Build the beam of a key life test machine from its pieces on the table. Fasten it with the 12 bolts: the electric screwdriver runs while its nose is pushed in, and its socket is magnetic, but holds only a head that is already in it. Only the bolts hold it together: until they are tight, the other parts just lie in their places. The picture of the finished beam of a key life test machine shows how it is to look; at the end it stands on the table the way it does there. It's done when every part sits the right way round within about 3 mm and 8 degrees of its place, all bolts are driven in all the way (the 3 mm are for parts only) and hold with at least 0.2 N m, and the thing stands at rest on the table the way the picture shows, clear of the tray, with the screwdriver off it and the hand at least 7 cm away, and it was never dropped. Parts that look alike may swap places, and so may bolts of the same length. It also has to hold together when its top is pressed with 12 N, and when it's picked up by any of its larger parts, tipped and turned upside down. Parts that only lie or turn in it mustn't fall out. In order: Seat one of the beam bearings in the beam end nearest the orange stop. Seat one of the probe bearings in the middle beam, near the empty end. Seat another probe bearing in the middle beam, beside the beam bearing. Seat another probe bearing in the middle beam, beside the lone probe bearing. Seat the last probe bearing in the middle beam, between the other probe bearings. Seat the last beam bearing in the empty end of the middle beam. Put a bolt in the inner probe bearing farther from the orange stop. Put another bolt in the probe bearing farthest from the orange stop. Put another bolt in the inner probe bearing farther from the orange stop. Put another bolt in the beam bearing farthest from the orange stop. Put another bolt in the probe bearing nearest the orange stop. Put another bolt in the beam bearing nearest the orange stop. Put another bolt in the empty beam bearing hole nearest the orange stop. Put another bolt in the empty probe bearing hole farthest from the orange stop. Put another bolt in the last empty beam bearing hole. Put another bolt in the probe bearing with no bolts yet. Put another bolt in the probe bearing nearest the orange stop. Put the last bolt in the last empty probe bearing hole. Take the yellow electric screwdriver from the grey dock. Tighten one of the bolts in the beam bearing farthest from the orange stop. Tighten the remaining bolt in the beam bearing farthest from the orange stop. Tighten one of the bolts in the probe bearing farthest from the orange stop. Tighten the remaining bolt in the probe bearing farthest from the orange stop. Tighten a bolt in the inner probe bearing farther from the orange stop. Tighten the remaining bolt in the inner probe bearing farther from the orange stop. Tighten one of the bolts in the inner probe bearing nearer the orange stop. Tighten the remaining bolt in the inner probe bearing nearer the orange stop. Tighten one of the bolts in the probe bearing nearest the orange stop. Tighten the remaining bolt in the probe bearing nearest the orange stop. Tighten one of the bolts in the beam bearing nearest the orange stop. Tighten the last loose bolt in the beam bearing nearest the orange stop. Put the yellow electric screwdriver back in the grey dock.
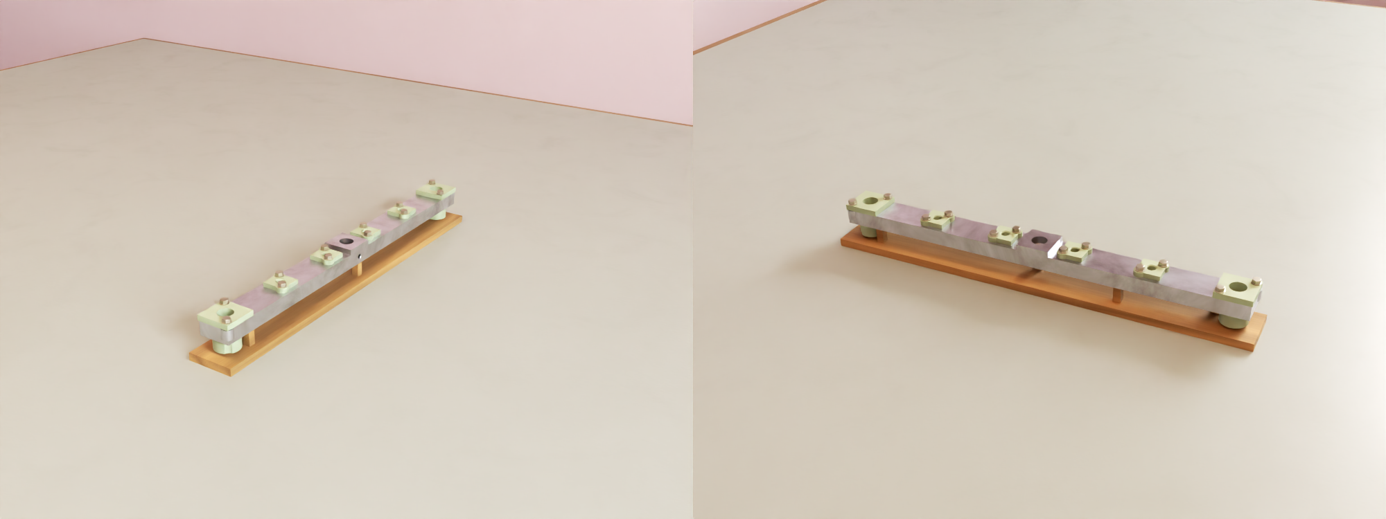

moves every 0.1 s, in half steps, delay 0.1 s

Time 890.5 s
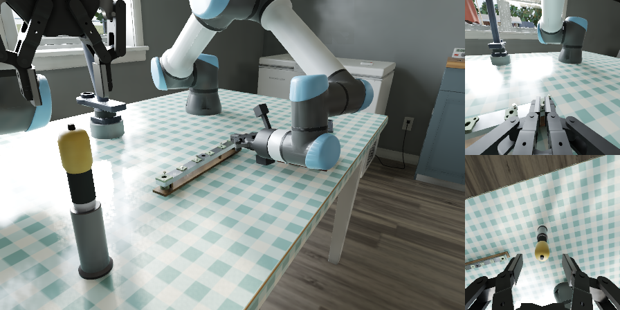C523 R456518337500600501426500433063 L504572456439519577578498563006

hold
hold
hold
hold
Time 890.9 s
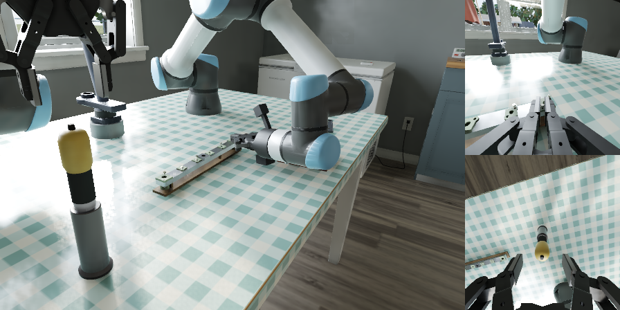C523 R456518337500600501426500433063 L504572456439519577578498563006

hold
hold
hold
hold
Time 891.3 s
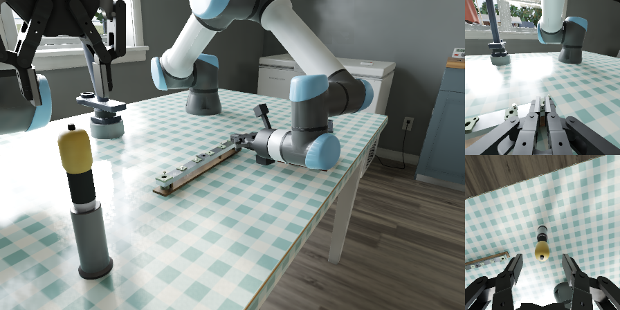C523 R456518337500600501426500433063 L504572456439519577578498563006

hold
hold
hold
hold
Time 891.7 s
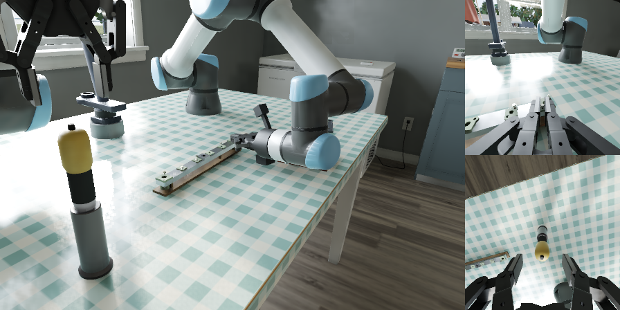C523 R456518337500600501426500433063 L504572456439519577578498563006

hold
hold
hold
hold
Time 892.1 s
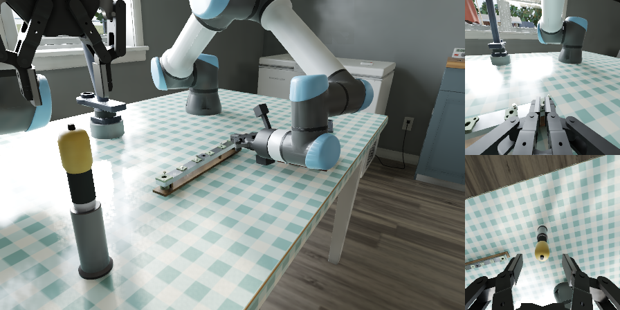C523 R456518337500600501426500433063 L504572456439519577578498563006

hold
hold
hold
hold
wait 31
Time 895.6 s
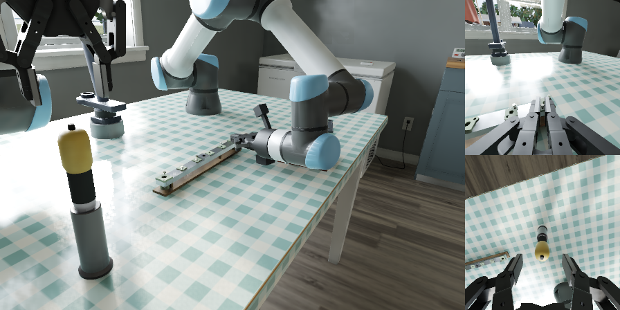C523 R456518337500600501426500433063 L504572456439519577578498563006

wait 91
L500502500
L501502502
hold
hold
L498502501
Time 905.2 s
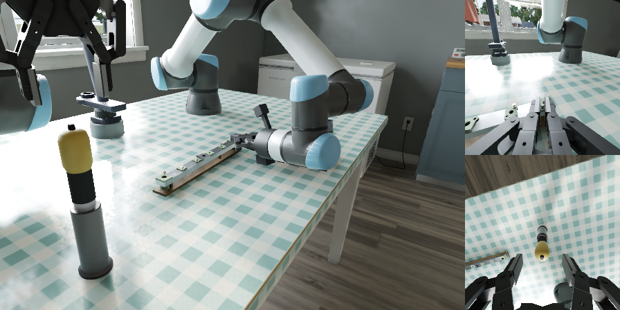C523 R456518337500600501426500433063 L504572456438519576578498563006

L499502498
hold
L502502499
hold
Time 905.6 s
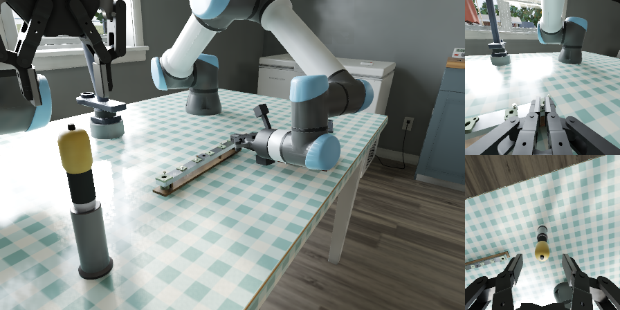C523 R456518337500600501426500433063 L504572456439519577578498563006

hold
hold
hold
L502500499499500498505
hold
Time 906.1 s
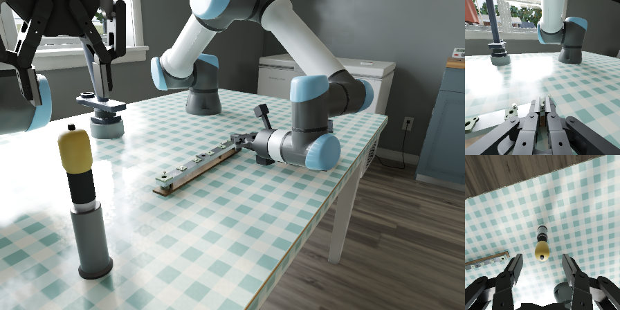C523 R456518337500600501426500433063 L504572456438519577578498563006

hold
L499496498
L499492498
L500482500
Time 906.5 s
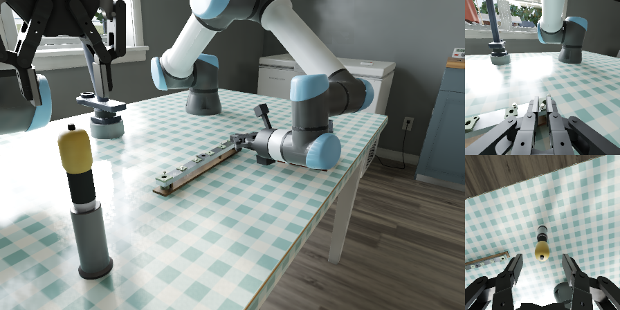C523 R456518337500600501426500433063 L504572456439519577578498563011

L501472502
L507466512503490498500
L518468524506478494500
L531476535509462487500
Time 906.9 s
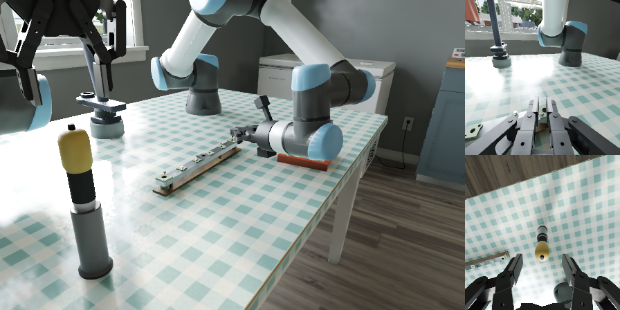C523 R456518337500600501426500433063 L505567457437519575576497565011

R500500500 L542486544513446483500
L550496554514436482500
L552502557513432480500
L552504557515432479500
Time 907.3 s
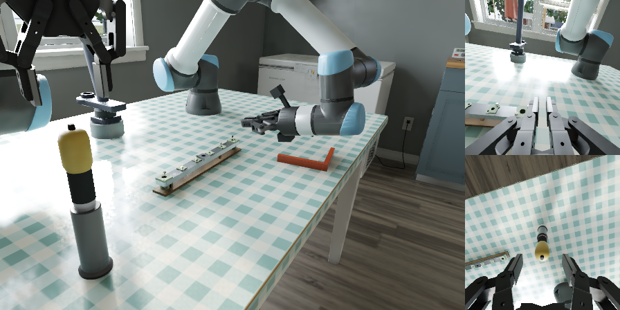C523 R456518337500600501426500433063 L515564468413523544540481590011

L552504557515432479500
L552502557515432479500
L555498558516432476500
L554496560516434476500
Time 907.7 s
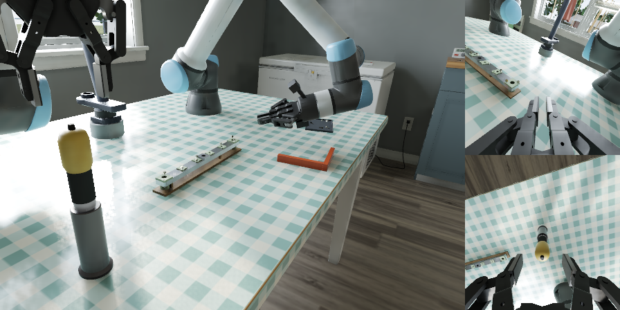C523 R456518337500600501426500433063 L525564479405532504493468595011

L553498561516434476500
L557502564517434478500
L561502563517434478500
L561504563517434478500
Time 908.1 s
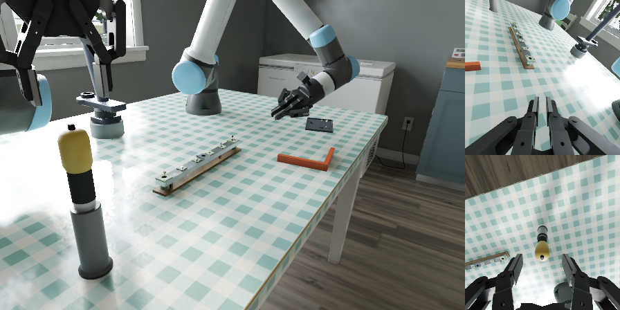C523 R456518337500600501426500433063 L539564495424551459438463569011

L555502562516434476500
L554500560516434476500
L557498561518434477500
L558500563518434477500
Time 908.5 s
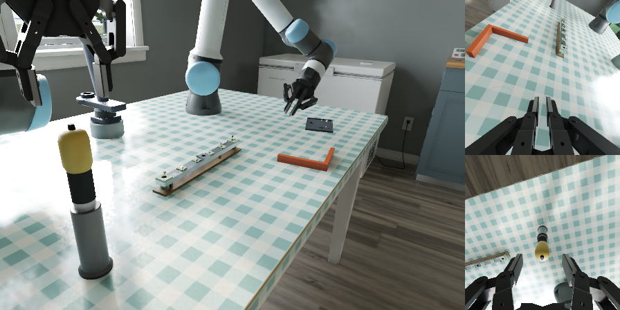C523 R456518337500600501426500433063 L550565507456565438410468530011

L562502565518432477500
L563506562517432478500
L559506560518434477500
L551508555518438479500
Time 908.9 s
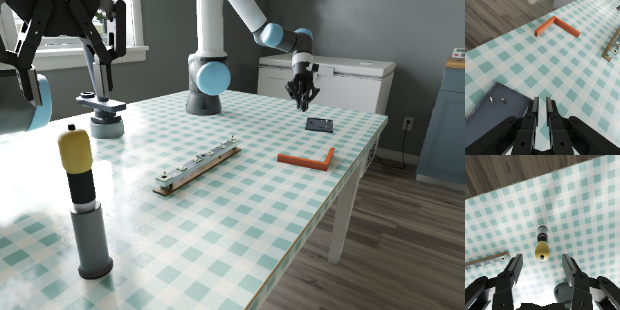C523 R456518337500600501426500433063 L564565521501576435404482478011

L546510551514444482500
L535520537512460485500
L520530521508476490500
L510538508
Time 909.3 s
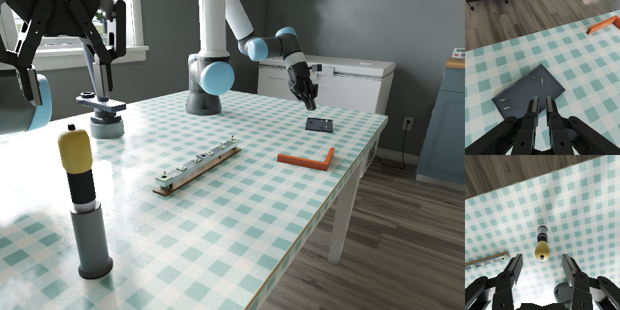C523 R456518337500600501426500433063 L574568533535580452420499439011

L504538502
L500530500
L502516499
L502506499500498500500
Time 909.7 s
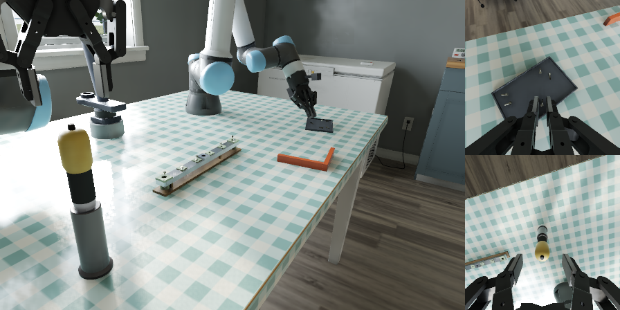C523 R456518337500600501426500433063 L575575533537580453422500438011

hold
hold
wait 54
L500504500
L500508500
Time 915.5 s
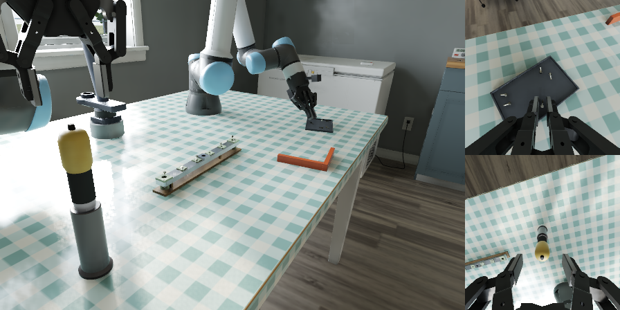C523 R456518337500600501426500433063 L575576533538580454422500437011

L500512500
L500512500
L500510500
L503506501
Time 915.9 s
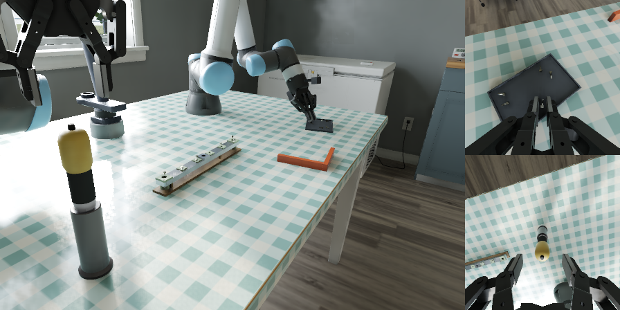C523 R456518337500600501426500433063 L575578533538580454422500437011

L503506501
L501506502
L501506502
L500500500
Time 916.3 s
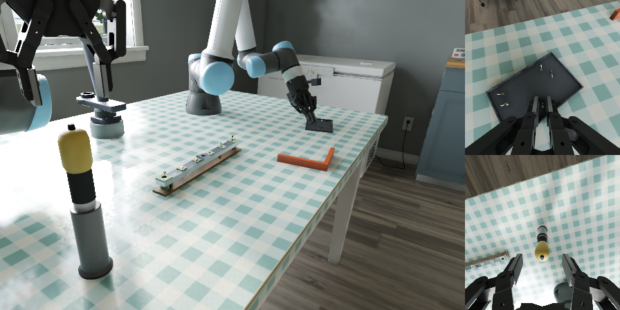C523 R456518337500600501426500433063 L575579533538580454422500437012

hold
hold
hold
hold
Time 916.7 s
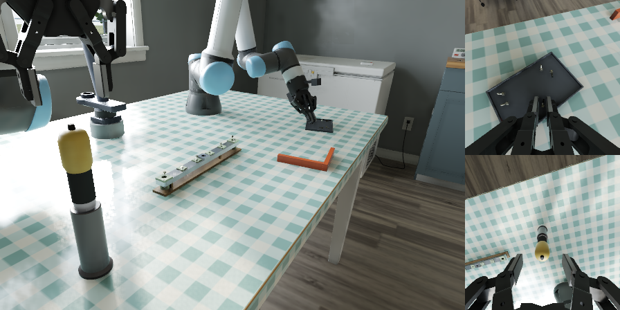C523 R456518337500600501426500433063 L575579533538580454422500437011

hold
L500500500500500500494
L500500500500500500489
L500496500
L500500500
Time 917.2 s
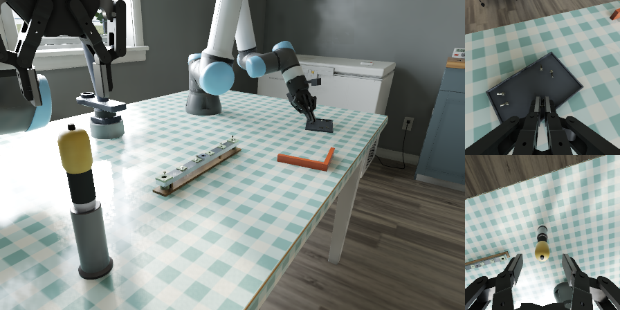C523 R456518337500600501426500433063 L575579533538580454422500437006

L500500500
L500496500
L500488500
L500484500
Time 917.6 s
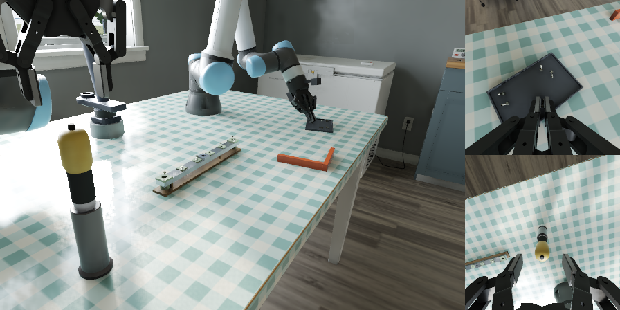C523 R456518337500600501426500433063 L575578533538580454422500437006

L500484500
hold
hold
hold
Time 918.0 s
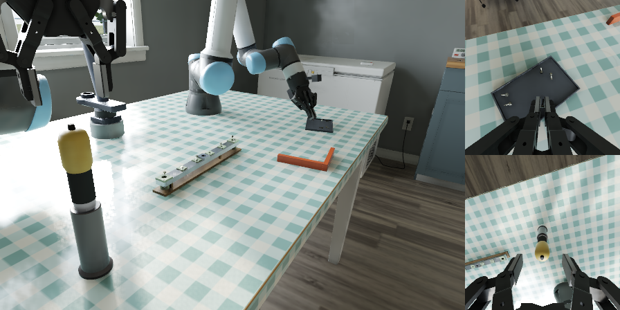C523 R456518337500600501426500433063 L575576533538580454422500437006

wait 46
L499492498
L496484498
L492472491502502499500
L487460482504506500500
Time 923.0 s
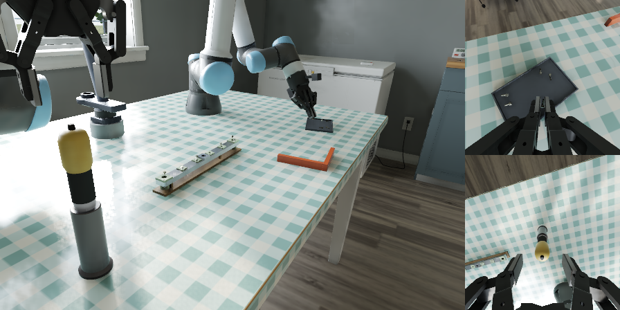C523 R456518337500600501426500433063 L575574533538580454422500437006

L472464466512516500500
L455476450518528498500
L440488438521536496500
L430494433526542496500
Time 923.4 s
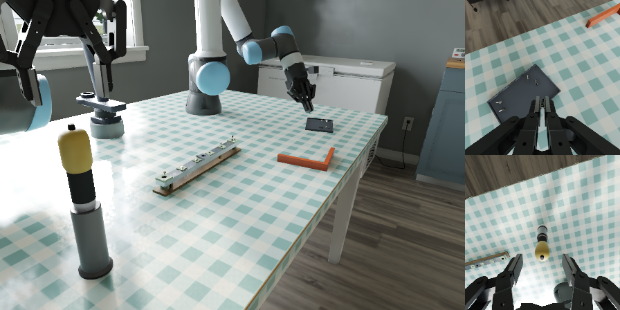C523 R456518337500600501426500433063 L567567524533584457414508450006

L426496428527544495500
L429494424526544493500
L432496422525546491500
L437498422524546490500
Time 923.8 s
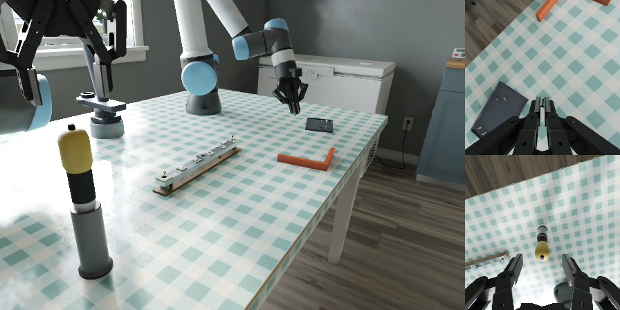C523 R456518337500600501426500433063 L553566510525590464404519479006

L435502423524546490500
L432502425523546488500
L431498428522544486500
L430496426522544486500
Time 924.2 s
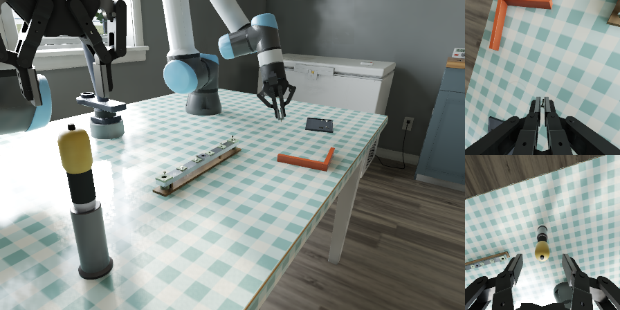C523 R456518337500600501426500433063 L538566493523594474406528518006

L429496424521546484500
L430496426521544484500
L433496427518544484500
L433496427517544482500
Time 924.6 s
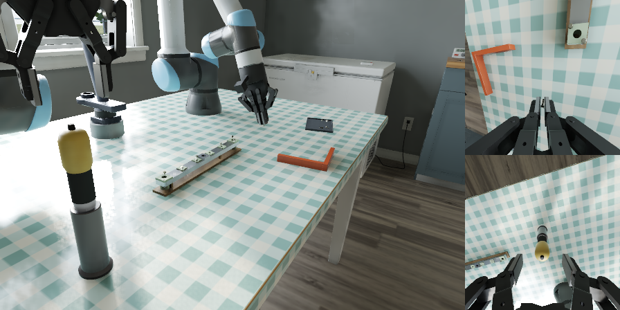C523 R456518337500600500426500433063 L522565476527595483422532553006

L432494425516544480500
L431492423516544480500
L431494423516544480500
L432494422515544479500
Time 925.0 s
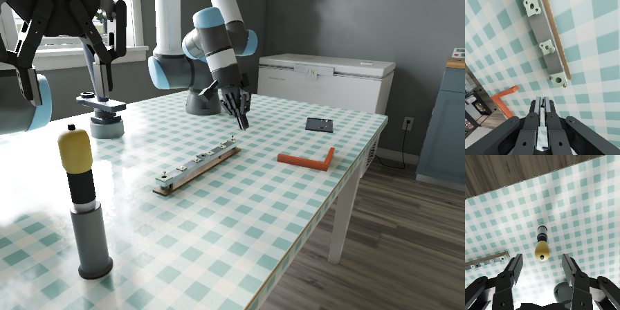C523 R456518337500600500426500433063 L507564459536592486449532580006

L431498420514544477500
L431502420511542476500
L431502420509542478500
L431498420510544475500
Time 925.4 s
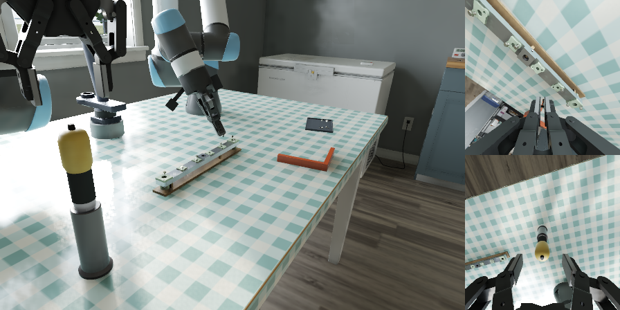C523 R456518337500600500426500433063 L489563439548586482488527596006

L433496424508542476500
L434496426506540475500
L443500432505536478500
L458506444504530481500
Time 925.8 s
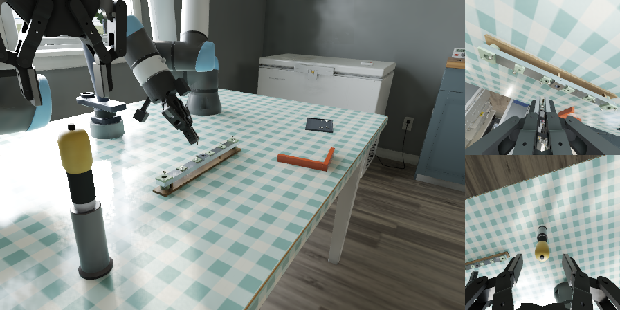C523 R456518337500600500426500433063 L476562425556578473519520596006

L475516464501520487500
L492524484499510494500
L501528494499504498500
L502530499
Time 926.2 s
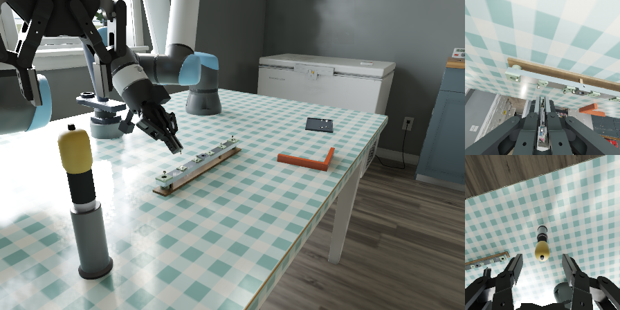C523 R456518337500600501426500433063 L469565416559573465536515592006

L500522500
L500514500
hold
hold
